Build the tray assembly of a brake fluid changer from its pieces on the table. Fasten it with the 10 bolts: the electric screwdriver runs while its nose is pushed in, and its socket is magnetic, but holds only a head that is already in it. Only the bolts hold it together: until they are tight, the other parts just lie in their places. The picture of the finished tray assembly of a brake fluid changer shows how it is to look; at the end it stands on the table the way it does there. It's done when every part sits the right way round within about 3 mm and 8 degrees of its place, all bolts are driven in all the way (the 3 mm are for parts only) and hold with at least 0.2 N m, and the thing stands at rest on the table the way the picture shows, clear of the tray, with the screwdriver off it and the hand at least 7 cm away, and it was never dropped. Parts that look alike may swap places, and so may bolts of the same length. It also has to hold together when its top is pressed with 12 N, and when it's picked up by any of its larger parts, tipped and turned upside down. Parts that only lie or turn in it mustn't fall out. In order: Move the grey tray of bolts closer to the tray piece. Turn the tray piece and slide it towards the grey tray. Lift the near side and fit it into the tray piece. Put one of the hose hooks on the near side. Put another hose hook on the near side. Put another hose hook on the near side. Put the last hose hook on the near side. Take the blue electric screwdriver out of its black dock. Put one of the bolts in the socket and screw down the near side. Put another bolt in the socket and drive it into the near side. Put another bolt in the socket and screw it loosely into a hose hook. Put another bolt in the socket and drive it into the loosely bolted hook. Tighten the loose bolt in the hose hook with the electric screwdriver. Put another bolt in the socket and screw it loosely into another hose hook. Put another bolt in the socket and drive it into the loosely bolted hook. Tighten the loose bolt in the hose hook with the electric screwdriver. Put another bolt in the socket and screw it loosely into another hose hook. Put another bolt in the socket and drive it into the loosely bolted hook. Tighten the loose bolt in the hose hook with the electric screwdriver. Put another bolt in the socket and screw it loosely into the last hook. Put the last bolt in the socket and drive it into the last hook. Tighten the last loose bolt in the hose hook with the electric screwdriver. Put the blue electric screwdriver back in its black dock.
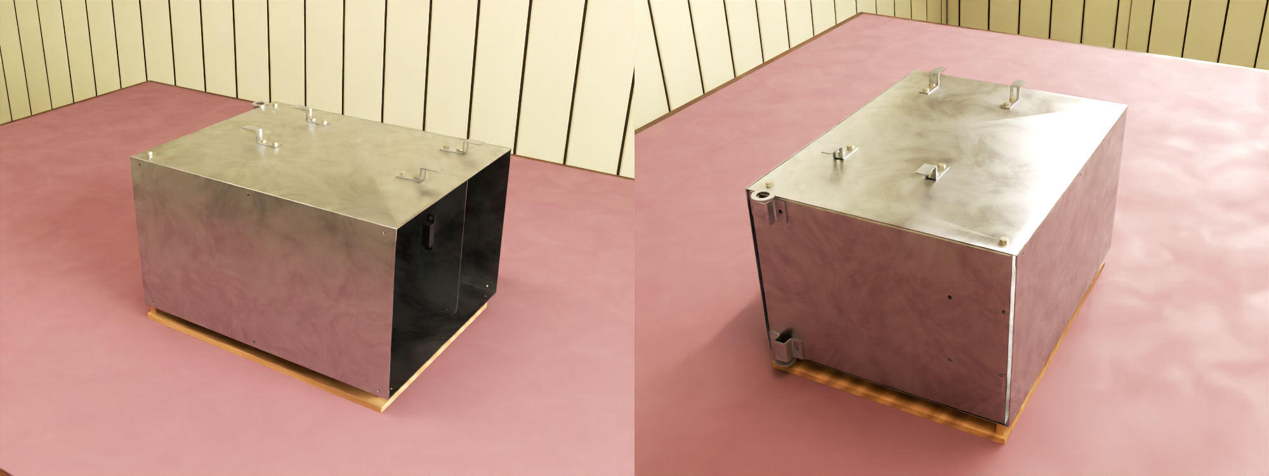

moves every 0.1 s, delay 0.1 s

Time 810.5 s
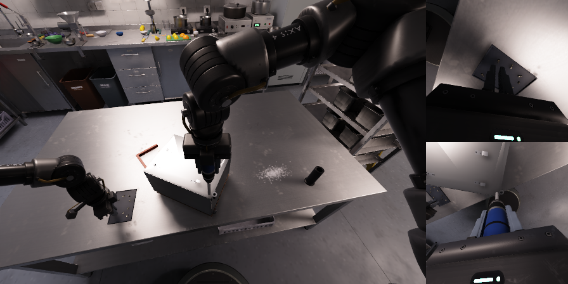C548 R496602315500600499600500500037e554513320 L395679314501600500448501585009e356569288

hold
hold
hold
hold
R500503500
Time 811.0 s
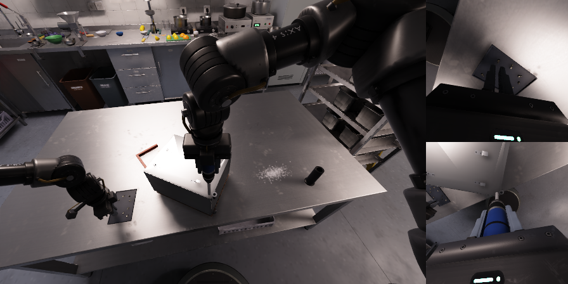C548 R496602315500600499600500500037e554513320 L395679314501600500448501585009e356569288

hold
hold
hold
hold
hold
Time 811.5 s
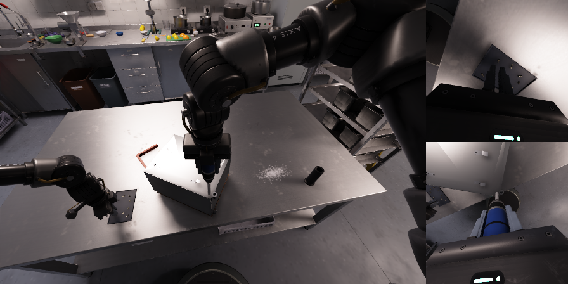C548 R496602315500600500600500500037e554513320 L395679314501600500448501585009e356569288

hold
hold
hold
hold
hold
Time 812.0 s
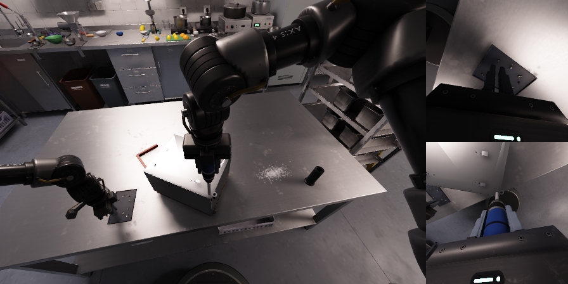C548 R496602315500600499600500500037e554513320 L395679314501600500448501585009e356569288

hold
hold
hold
hold
hold
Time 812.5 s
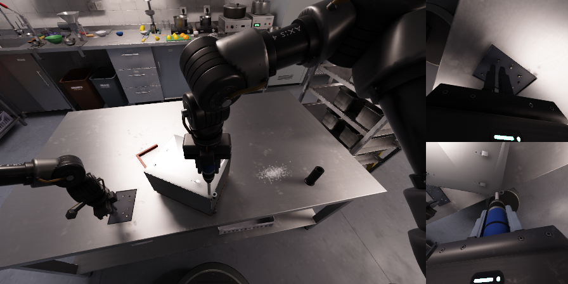C548 R496602315500600500600500500037e554513320 L395679314501600500448501585009e356569288

hold
hold
hold
hold
hold
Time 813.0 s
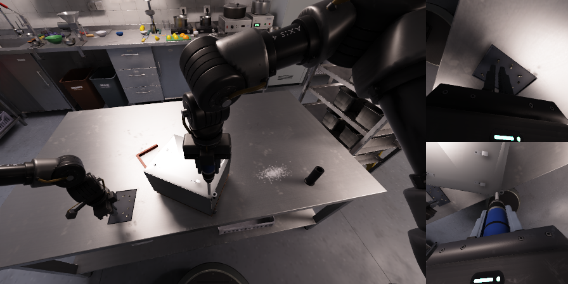C548 R496602315500600499600500500037e554513320 L395679314501600500448501585009e356569288

hold
hold
hold
hold
hold
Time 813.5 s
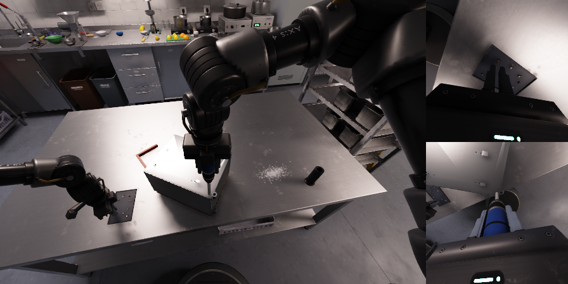C548 R496602315500600500600500500037e554513320 L395679314501600500448501585009e356569288

Re501520509
hold
hold
hold
hold
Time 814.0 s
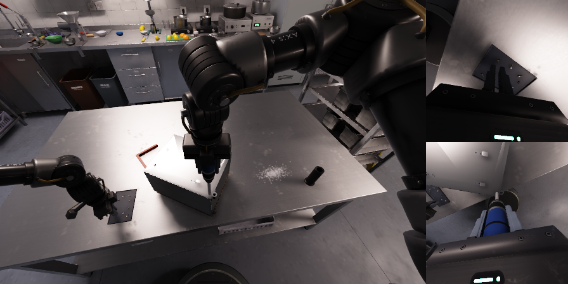C548 R496602315500600500600500500037e554518322 L395679314501600500448501585009e356569287

R500503499
R500503500
hold
hold
hold
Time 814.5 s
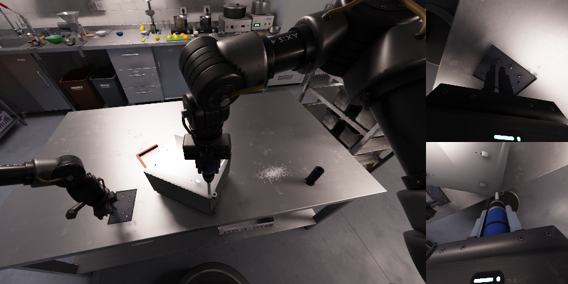C548 R496602316500600500600500500037e554518322 L395679314501600500448501585009e356569288

hold
R500503500
hold
R500503500
hold
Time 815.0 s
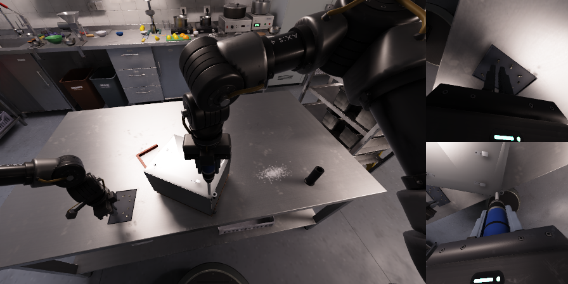C548 R496603316500600500600500500037e554518323 L395679314501600500448501585009e356569288

hold
hold
Re500516506
hold
hold
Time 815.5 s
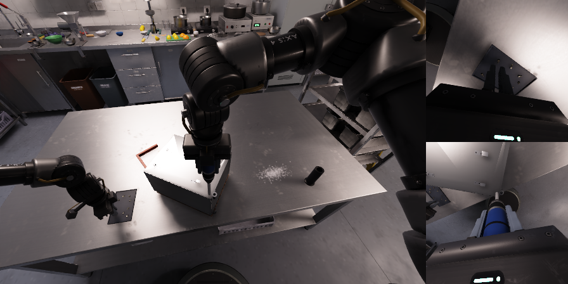C548 R496603316501600500600499500037e554519323 L395679314501600500448501585009e356569288

R500503500
hold
hold
hold
hold
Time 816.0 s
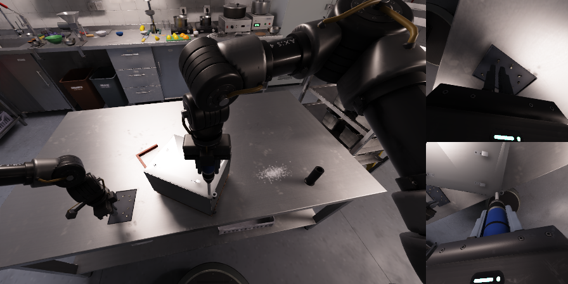C548 R496603316500600500600500500037e554521324 L395679314501600500448501585009e356569288

hold
R500503500
hold
hold
hold
